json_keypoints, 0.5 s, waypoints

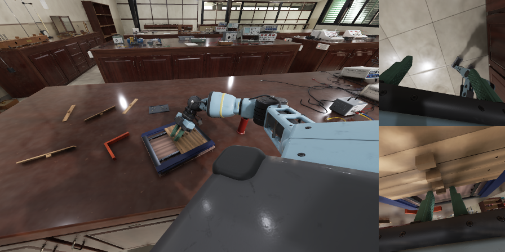R 552 -366 45, 19 62 -76, -96 29 0, 31. L 245 526 154, 0 0 -100, 34 -94 0, 110. Base. Head -49 41. Camera 181 -64 528, 50 -57 -65, -75 -66 0
{"right": {"points": [530.0, -440.3, 136.5, 576.7, -373.5, 44.9, 528.2, -358.8, 44.9]}, "left": {"points": [244.9, 526.0, 273.8, 267.3, 464.4, 154.1, 223.0, 586.7, 153.5]}, "base": [0.0, 0.0, 0.000], "head": [-0.850, 0.711]}

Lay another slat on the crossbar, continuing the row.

{"right": {"points": [492.6, -442.5, 187.3, 535.6, -380.4, 90.7, 485.6, -376.4, 84.2]}, "base": [0.0, -0.1, 0.000]}
